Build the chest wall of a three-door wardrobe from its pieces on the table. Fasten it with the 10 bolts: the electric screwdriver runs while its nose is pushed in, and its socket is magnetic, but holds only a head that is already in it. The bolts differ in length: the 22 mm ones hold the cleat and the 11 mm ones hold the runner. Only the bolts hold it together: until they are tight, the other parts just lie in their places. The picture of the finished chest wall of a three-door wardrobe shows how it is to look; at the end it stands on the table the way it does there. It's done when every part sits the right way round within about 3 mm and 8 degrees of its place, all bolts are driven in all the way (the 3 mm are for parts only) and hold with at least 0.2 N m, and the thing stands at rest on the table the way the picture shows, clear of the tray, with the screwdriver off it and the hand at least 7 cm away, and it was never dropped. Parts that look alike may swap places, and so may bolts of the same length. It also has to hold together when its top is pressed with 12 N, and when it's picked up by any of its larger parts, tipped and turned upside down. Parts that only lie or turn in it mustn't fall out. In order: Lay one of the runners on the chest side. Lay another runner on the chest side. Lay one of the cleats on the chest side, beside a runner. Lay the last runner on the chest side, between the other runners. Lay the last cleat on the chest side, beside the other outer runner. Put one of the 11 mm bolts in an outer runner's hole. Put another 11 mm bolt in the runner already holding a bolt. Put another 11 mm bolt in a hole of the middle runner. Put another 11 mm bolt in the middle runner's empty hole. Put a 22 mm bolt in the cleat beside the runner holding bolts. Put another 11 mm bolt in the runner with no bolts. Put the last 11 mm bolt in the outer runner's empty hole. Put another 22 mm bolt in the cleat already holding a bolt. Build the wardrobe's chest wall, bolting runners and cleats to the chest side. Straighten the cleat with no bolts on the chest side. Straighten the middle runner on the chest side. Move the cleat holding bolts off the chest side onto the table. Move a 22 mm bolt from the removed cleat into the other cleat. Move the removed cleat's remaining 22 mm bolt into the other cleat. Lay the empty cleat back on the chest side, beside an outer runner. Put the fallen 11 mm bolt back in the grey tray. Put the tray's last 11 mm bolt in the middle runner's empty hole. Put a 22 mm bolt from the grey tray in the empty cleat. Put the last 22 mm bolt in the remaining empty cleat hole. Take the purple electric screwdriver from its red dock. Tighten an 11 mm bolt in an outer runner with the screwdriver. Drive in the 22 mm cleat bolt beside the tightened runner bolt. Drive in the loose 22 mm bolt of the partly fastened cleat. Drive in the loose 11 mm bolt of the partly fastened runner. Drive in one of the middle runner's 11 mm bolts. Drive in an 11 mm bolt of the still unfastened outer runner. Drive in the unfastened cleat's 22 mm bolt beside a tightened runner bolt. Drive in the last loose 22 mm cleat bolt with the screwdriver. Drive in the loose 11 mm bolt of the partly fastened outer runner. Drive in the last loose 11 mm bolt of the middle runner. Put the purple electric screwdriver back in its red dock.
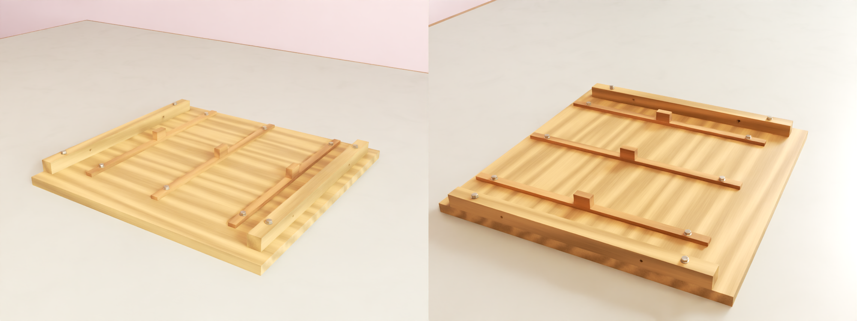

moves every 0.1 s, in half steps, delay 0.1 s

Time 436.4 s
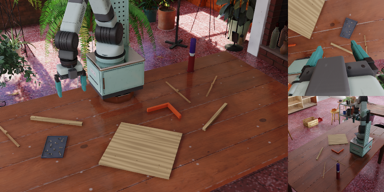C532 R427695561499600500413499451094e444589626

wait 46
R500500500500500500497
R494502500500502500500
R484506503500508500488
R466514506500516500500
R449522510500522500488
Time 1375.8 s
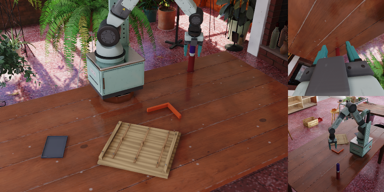C532 R568707685501599517400500503062e508593670

R524480609492468499500
R524480613492468499500
R522482611492470499500
R520486609492470497500
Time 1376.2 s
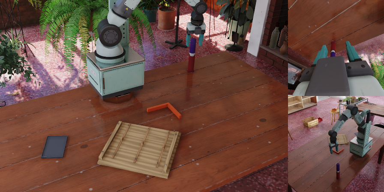C532 R573702708498600509402500480062e510596681

R517488605492470497500
R516488607492468497500
R513496599494470496500
R512506589494474496500
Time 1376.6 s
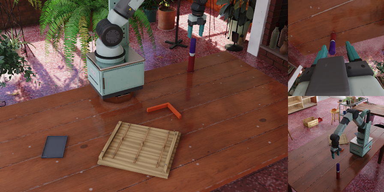C532 R576699731499600503409500459062e514602694

R510514563496482496500
R507520536498490498500
R503516512
R500508504
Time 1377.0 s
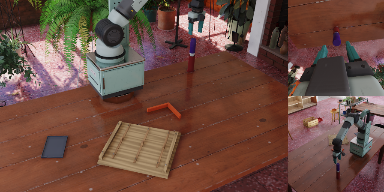C532 R579701744500600499415500447062e517609702

hold
hold
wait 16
R500502500
R496510500
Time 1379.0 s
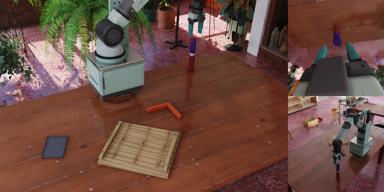C532 R579702745500600499416500446062e518610702

R494524500
R492548501
R494574500
R496590500
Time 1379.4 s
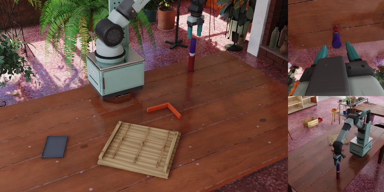C532 R577709745500600499416500446062e518611703

R500590498
R500578498
R500564500
R500542500
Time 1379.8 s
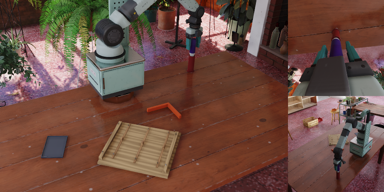C532 R577727745500600499416500446062e523619707

R500524498
R500510498
hold
R500504500500500500460
R500504500500500500460
